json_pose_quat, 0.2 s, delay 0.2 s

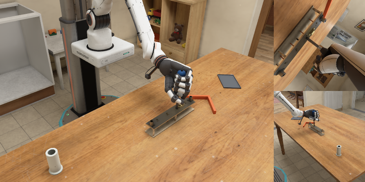R 802 -171 161, 62 -76 -18, 73 65 -22, 0, tips 49 92 145, 29 58 91, 8 54 94, -13 49 88, -29 46 85. Base. Camera 1249 -845 717, -59 59 -55, 70 72 1
{"arm": {"position": [0.802, -0.171, 0.161], "rotation": [0.544, 0.248, 0.726, -0.339], "gripper": 0.000, "thumb": [0.049, 0.092, 0.145], "index": [0.029, 0.058, 0.091], "middle": [0.008, 0.054, 0.094], "ring": [-0.013, 0.049, 0.088], "little": [-0.029, 0.046, 0.085]}, "base": [0.000, 0.000, 0.000]}

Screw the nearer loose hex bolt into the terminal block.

{"arm": {"position": [0.803, -0.173, 0.155], "rotation": [0.542, 0.249, 0.728, -0.338], "thumb": [0.049, 0.093, 0.145], "index": [0.030, 0.068, 0.086], "middle": [0.007, 0.064, 0.081], "ring": [-0.015, 0.057, 0.075], "little": [-0.030, 0.054, 0.065]}}
